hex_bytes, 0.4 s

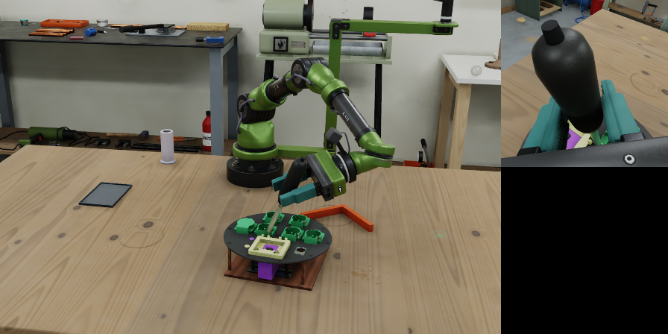R 69 515 1193, -93 31 -22, -33 -36 87, 36. Camera 1466, 0 36 93, 100 -1 0

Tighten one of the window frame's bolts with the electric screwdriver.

9916FA98F9E6778898FF9
